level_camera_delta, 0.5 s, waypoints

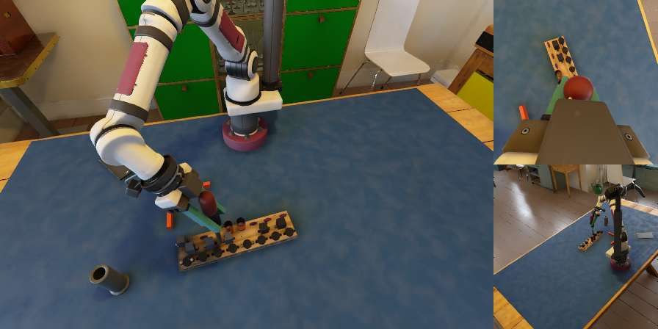R -76 441 222, 49 87 -8, -17 0 -99, 30. Camera 614, -2 77 64, 100 3 0

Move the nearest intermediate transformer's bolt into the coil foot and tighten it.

R504504508500500500470
